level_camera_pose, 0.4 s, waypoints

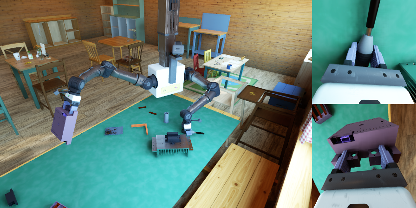R -541 645 975, -33 87 -37, -75 0 66, 71. L 280 1006 1189, 25 97 -5, -19 0 -98, 37. Base. Camera 1024, 0 53 85, 100 0 0
R365661494467587463425500566071 L570752547525597495481500402037 B500500500

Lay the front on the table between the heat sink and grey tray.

R365661494467587462425500566061 L568737547525597495481500402060
